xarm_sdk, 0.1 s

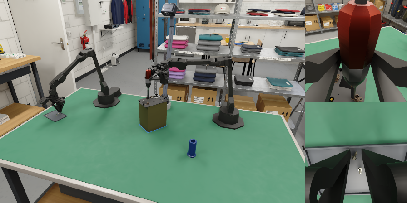R 332 -700 786, -1 0 -100, 28 96 -1, 14. L 265 -40 1085, 83 -47 -29, -49 -87 1, 33. Camera 1341 318 1507, -85 -26 -45, -29 96 0
right.set_servo_cartesian([331.8, -700.0, 785.6, -179.7, -0.6, 163.6])
right.set_gripper_position(185)
left.set_servo_cartesian([265.4, -40.0, 1085.5, 178.1, -73.0, -27.8])
left.set_gripper_position(421)

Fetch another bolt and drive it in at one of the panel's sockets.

right.set_servo_cartesian([332.1, -700.1, 785.9, -179.7, -0.6, 163.6])
left.set_servo_cartesian([265.4, -40.0, 1085.5, 178.2, -73.2, -27.9])
left.set_gripper_position(289)
